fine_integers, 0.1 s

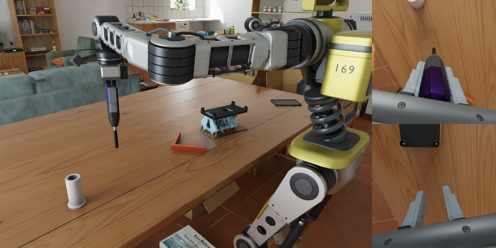R 419 -248 231, -1 0 -100, 100 1 -1, 30. L 403 472 250, 0 1 -100, 86 -51 -1, 32. Base. Camera -288 889 520, 64 -66 -38, -72 -70 1
41900,-24775,23083,-22042,-22322,49,2966,40252,47248,25015,-27197,-15530,-83,3217,0,0,0

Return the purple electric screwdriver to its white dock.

41895,-24786,23085,-22042,-22325,52,2966,39956,52272,25116,-27213,-15551,-155,2196,-17,-1,1
